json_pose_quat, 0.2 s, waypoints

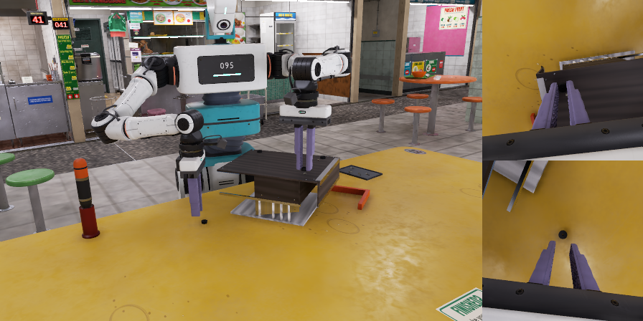R 471 -184 44, 0 1 -100, 94 -34 0, 27. L 567 109 173, 0 0 -100, -67 -74 0, 16. Base. Camera 1507 -321 500, -93 25 -29, 27 96 -4
{"right": {"position": [0.471, -0.184, 0.044], "rotation": [0.003, -0.820, -0.573, -0.002], "gripper": 0.027}, "left": {"position": [0.567, 0.109, 0.173], "rotation": [0.001, 0.934, -0.358, 0.001], "gripper": 0.016}, "base": [0.000, 0.000, 0.000]}

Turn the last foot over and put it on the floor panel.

{"left": {"position": [0.567, 0.109, 0.162], "rotation": [0.000, 0.934, -0.358, 0.001], "gripper": 0.012}}
